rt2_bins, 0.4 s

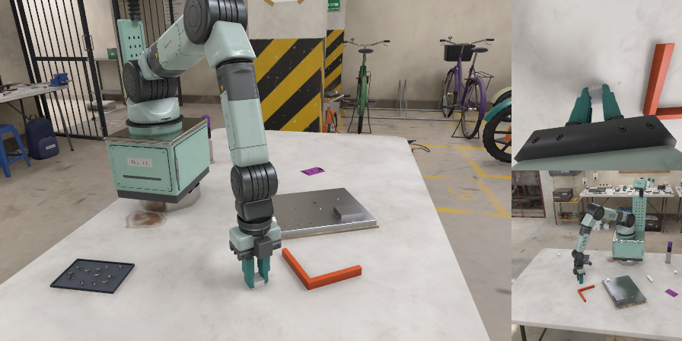R 379 -338 777, 0 0 -100, 75 66 0, 23. Camera 550 -932 1271, -25 89 -37, 97 26 -2

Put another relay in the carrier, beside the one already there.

0 129 132 144 128 128 133 203
